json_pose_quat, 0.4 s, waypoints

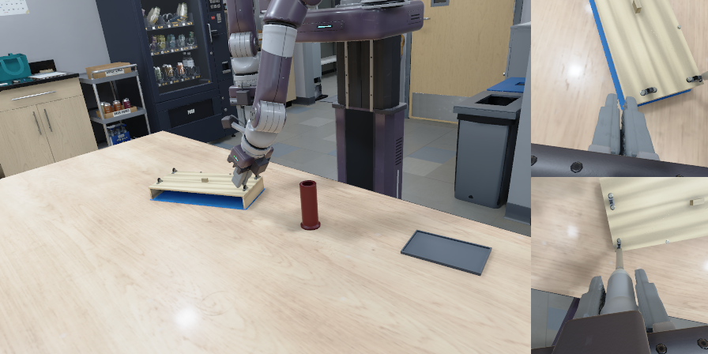R 358 -26 183, 2 1 -100, 42 -91 0, 36. L 480 49 96, 0 -59 -81, -100 0 0, 8. Base. Camera 1031 804 487, -59 -70 -39, -73 67 -10
{"right": {"position": [0.358, -0.026, 0.183], "rotation": [0.002, -0.976, -0.218, -0.010], "gripper": 0.036}, "left": {"position": [0.480, 0.049, 0.096], "rotation": [0.220, 0.671, -0.673, 0.220], "gripper": 0.008}, "base": [0.000, 0.000, 0.000]}

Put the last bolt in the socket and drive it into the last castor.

{"right": {"position": [0.360, -0.027, 0.183], "rotation": [0.005, -0.976, -0.219, -0.011], "gripper": 0.000}, "left": {"position": [0.480, 0.049, 0.097], "gripper": 0.009}}
